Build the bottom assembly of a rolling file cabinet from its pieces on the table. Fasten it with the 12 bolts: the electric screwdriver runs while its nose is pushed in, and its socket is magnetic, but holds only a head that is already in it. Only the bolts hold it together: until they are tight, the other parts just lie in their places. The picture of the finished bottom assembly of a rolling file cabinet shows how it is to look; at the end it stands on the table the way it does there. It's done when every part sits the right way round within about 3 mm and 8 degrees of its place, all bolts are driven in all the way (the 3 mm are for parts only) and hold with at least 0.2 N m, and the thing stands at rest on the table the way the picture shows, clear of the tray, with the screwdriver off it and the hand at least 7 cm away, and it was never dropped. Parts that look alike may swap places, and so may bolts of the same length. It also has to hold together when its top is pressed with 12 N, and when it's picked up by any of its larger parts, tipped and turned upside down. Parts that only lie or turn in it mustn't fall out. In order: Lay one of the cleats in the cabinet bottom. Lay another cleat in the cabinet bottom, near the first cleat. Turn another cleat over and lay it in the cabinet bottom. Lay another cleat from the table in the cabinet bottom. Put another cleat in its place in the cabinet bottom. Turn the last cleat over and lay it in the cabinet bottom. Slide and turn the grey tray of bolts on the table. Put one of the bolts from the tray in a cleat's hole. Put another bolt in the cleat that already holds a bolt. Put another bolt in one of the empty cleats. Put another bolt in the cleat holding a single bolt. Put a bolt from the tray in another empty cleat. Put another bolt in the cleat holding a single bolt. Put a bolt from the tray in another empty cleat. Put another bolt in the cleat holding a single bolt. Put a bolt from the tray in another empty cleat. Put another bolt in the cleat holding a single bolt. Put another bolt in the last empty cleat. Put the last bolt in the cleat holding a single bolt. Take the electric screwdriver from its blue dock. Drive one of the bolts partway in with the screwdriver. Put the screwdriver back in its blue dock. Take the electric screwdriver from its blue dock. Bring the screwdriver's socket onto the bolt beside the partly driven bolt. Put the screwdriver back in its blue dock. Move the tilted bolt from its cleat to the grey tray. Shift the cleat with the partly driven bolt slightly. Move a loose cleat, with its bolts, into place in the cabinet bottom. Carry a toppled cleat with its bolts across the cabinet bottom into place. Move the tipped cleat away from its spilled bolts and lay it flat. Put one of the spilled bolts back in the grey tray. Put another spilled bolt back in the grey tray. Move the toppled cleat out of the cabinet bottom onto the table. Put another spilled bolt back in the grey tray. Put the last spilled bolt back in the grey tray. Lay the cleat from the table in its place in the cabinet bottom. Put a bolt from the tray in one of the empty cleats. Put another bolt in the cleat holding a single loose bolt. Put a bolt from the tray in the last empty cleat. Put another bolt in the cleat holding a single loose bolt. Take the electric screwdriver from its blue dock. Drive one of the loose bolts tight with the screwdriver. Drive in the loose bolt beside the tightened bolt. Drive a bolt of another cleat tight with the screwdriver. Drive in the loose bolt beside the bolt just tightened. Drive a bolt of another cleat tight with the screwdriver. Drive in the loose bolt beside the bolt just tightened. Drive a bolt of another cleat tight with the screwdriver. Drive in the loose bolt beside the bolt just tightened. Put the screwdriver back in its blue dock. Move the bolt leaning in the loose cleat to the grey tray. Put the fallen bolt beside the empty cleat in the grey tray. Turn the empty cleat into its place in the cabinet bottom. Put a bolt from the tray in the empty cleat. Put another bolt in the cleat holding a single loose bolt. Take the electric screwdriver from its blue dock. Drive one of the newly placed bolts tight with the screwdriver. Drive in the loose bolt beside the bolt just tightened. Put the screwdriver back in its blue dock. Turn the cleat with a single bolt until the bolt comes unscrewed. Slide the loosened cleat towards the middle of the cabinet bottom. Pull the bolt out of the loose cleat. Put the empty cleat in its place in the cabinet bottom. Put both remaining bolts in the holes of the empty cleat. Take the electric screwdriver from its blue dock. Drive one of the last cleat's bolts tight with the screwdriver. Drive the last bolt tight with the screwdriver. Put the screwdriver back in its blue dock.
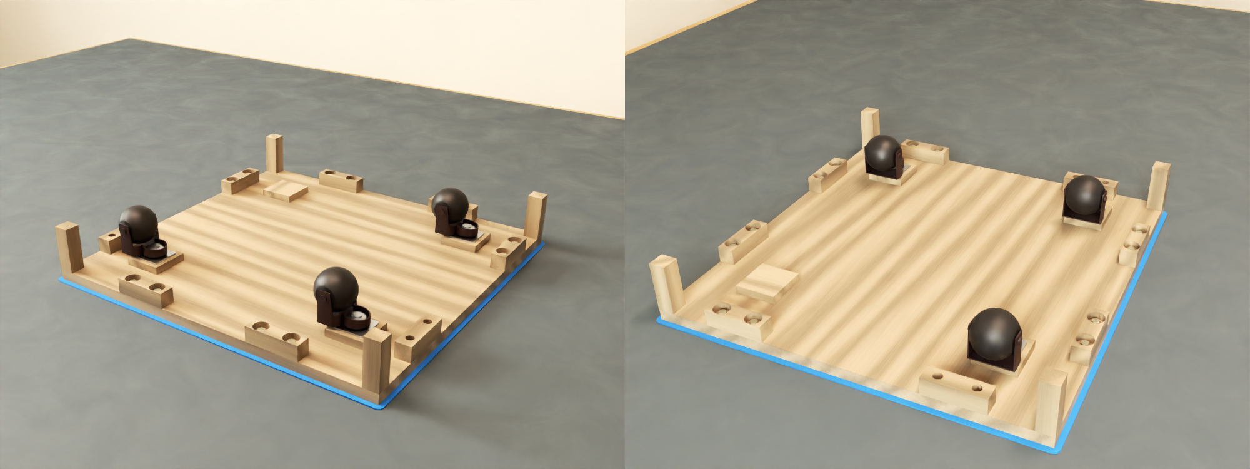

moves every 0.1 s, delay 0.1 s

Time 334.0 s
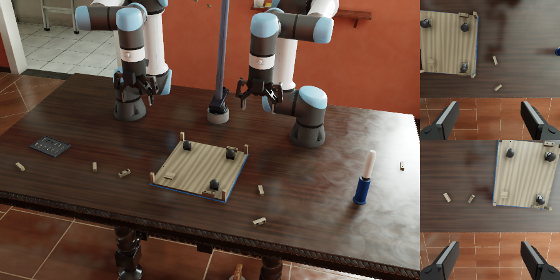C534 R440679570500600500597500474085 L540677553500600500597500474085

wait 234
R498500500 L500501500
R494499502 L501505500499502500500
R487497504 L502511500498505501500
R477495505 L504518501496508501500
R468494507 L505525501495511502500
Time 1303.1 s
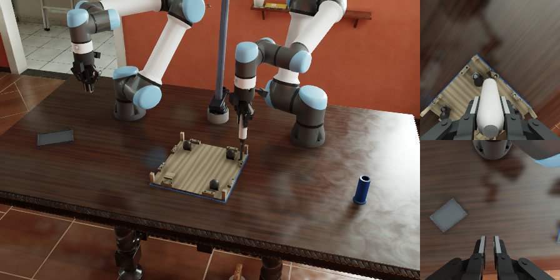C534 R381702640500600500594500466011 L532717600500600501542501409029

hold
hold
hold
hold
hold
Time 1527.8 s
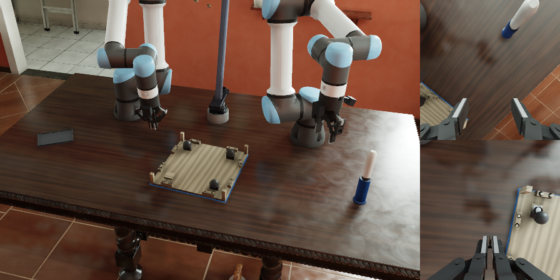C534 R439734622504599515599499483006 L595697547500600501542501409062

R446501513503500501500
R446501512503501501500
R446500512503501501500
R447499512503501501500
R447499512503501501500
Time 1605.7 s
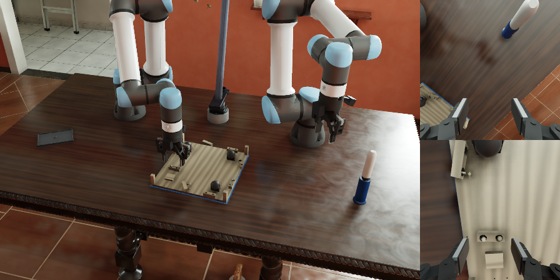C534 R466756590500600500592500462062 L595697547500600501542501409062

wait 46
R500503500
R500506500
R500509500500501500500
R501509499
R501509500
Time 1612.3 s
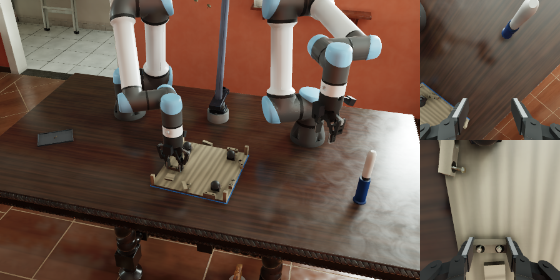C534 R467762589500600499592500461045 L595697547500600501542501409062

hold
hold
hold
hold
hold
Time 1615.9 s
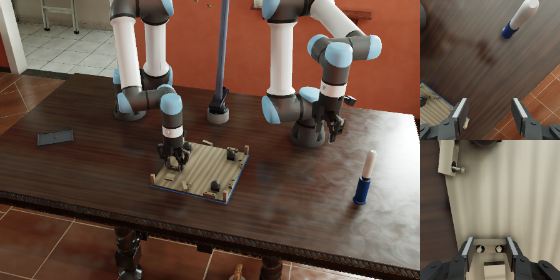C534 R467762589500600499592500461045 L595697547500600501542501409062

hold
hold
hold
hold
hold
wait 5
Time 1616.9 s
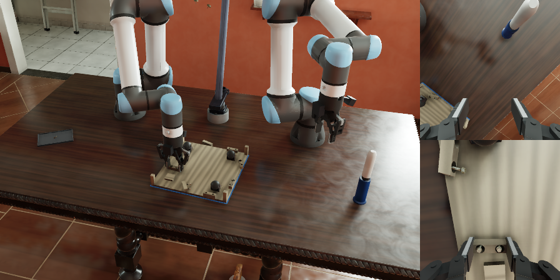C534 R467762589500600499592500461045 L595697547500600501542501409062

hold
hold
hold
hold
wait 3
R500499500
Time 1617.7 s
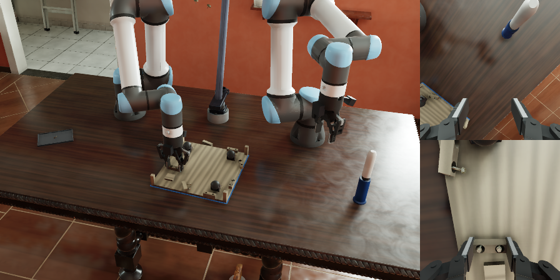C534 R467762589500600499592500461045 L595697547500600501542501409062

R500497500
R500494500
R500487500
R501480501
R502472504
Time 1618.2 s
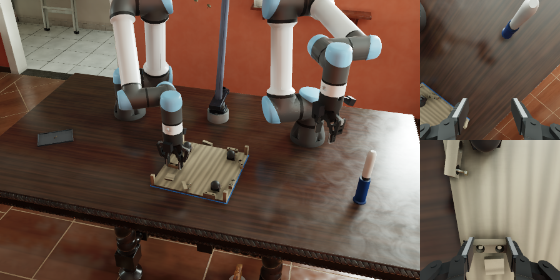C534 R467757590500600499592500461045 L595697547500600501542501409062

R503468507
R506471514501499500500
R510477523501498500500
R515485534
R518491541500499500500
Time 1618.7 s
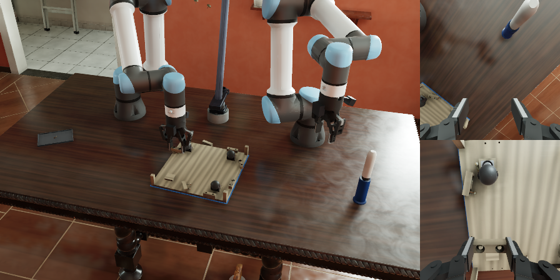C534 R471743600500600499593500462045 L595697547500600501542501409062

R519497546
R519499547501499500500
R520502546501498500500
R519506543
R516513537501499499500
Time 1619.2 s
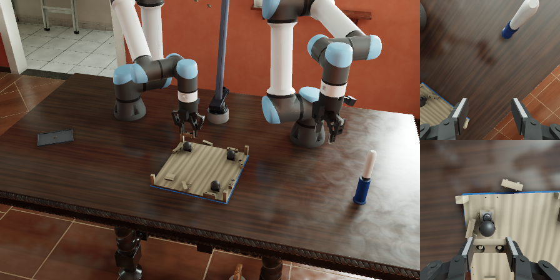C534 R482743624499600499594500465045 L595697547500600501542501409062

R513519530501499499500
R509524520
R504526510500499500500
R501523505
R500516502500499499500
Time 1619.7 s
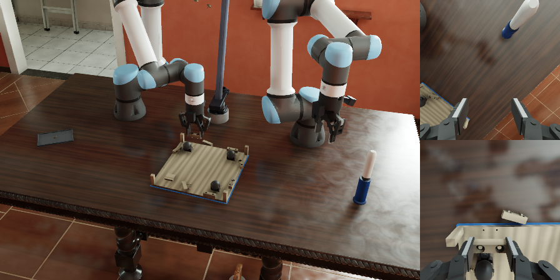C534 R486755634500600500594500466045 L595697547500600501542501409062

R500507500
R500502500
R500500500
hold
hold
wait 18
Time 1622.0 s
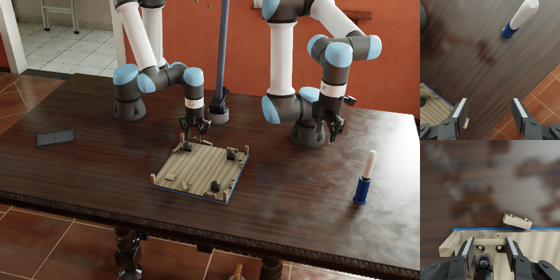C534 R486757634501600500594499467045 L595697547500600501542501409062

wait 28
R500502500
R500505500
R501506500
R501505500
R500505500
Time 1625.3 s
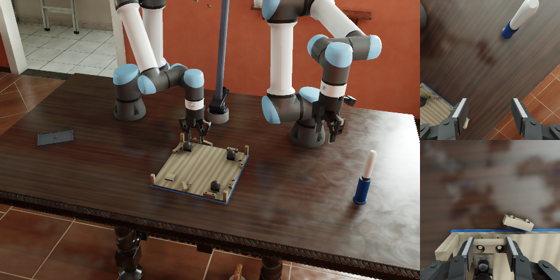C534 R486759634500600500594500467045 L595697547500600501542501409062

R500505499
R500505499
R500505499
R500505500
R500505500
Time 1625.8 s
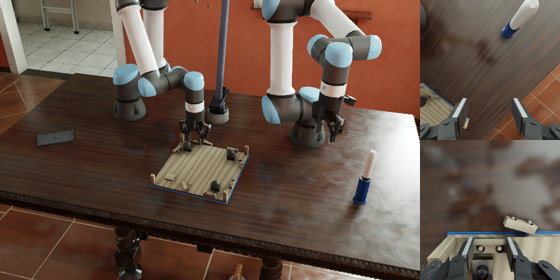C534 R486762634500600500594500466045 L595697547500600501542501409062

R500500500
hold
hold
hold
hold
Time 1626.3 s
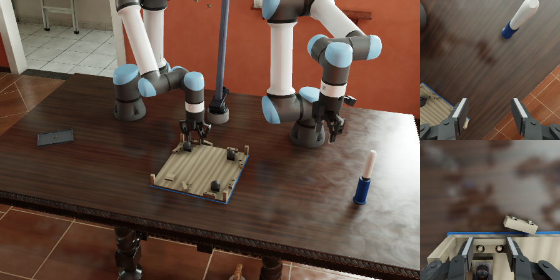C534 R486761634500600500594500467045 L595697547500600501542501409062

hold
hold
hold
hold
hold
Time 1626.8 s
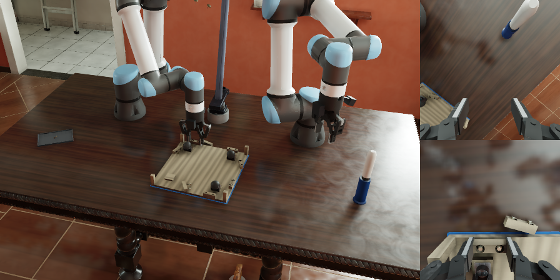C534 R486761634500600500594500467045 L595697547500600501542501409062

hold
hold
hold
hold
hold
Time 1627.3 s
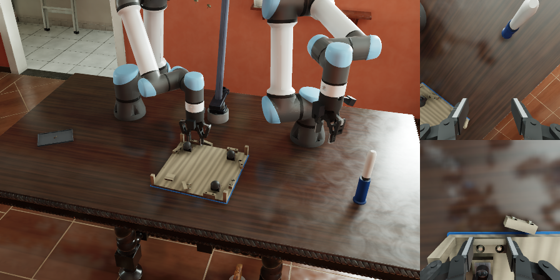C534 R486761634500600500594500467045 L595697547500600501542501409062

hold
hold
hold
hold
hold
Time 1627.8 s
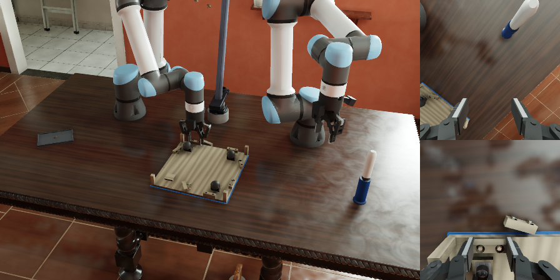C534 R486761634500600500594500467045 L595697547500600501542501409062

hold
hold
hold
hold
hold
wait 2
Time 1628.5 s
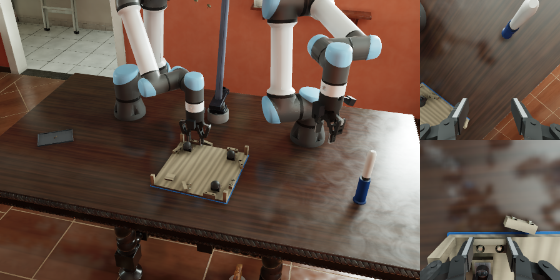C534 R486761634500600500594500467045 L595697547500600501542501409062

hold
hold
hold
hold
hold
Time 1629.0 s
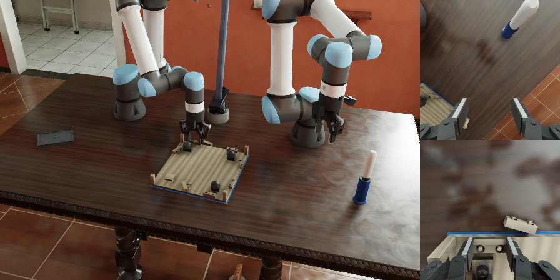C534 R486761634500600500594500467045 L595697547500600501542501409062

hold
hold
hold
hold
hold
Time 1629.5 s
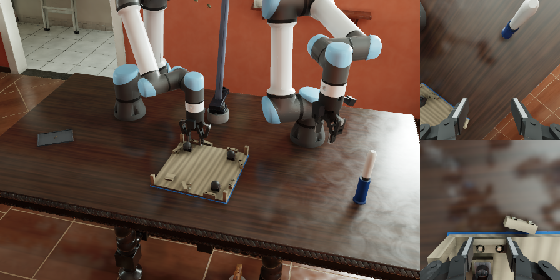C534 R486761634500600500594500467045 L595697547500600501542501409062

hold
hold
hold
hold
hold
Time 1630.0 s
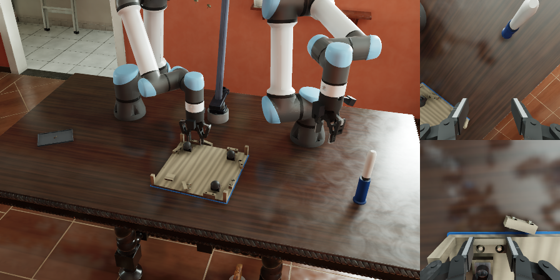C534 R486761634500600500594500467045 L595697547500600501542501409062

hold
hold
hold
hold
hold
hold
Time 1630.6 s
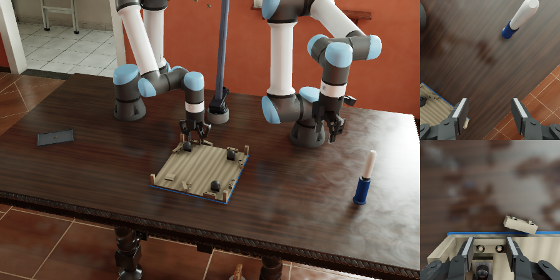C534 R486761634500600500594500467045 L595697547500600501542501409062

hold
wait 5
R500499501
hold
R500499501
hold
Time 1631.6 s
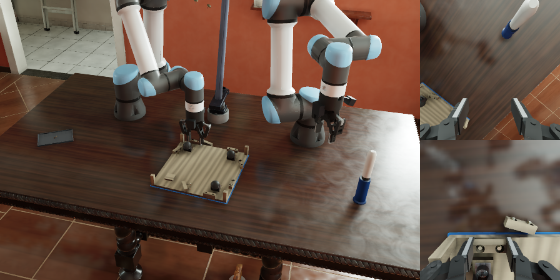C534 R486761634500600500594499467045 L595697547500600501542501409062

R501501500
R501502500
R500502500
R500502500
R500500500
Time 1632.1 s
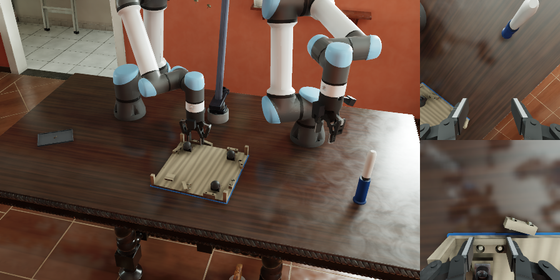C534 R486762634500600500594500466045 L595697547500600501542501409062

hold
hold
hold
hold
hold
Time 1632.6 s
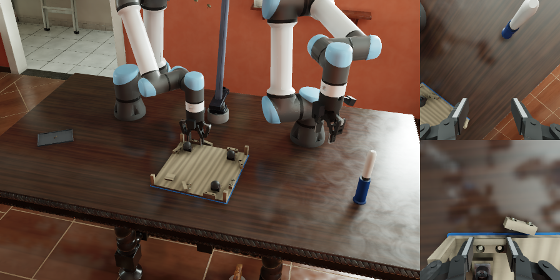C534 R487761634500600500594500467045 L595697547500600501542501409062

hold
hold
hold
hold
hold
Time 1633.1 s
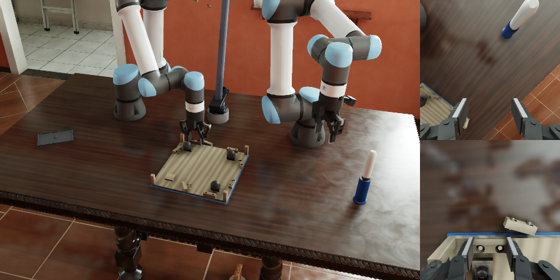C534 R487761634500600500594500467045 L595697547500600501542501409062

hold
hold
hold
hold
hold
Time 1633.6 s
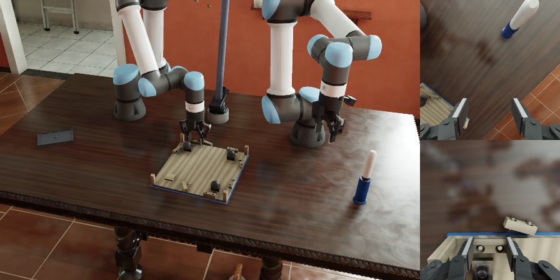C534 R487761634500600500594500467045 L595697547500600501542501409062

hold
hold
hold
hold
hold
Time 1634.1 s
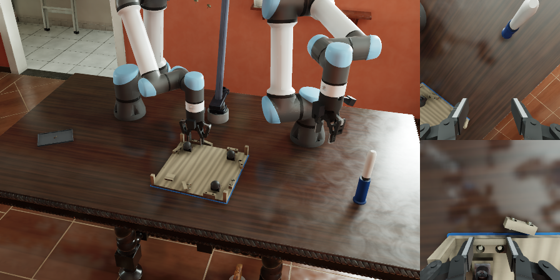C534 R487761634500600500594500467045 L595697547500600501542501409062

hold
hold
hold
hold
hold
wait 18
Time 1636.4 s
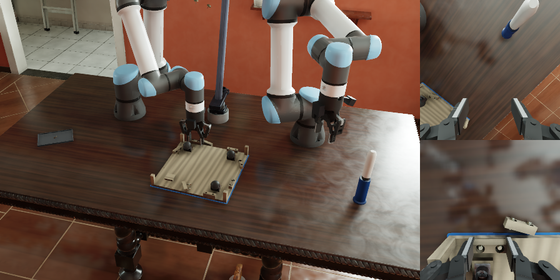C534 R487761634500600500594500467045 L595697547500600501542501409062

hold
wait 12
R500501500
R500502500
R500503500500500500514
R500503500500499500509
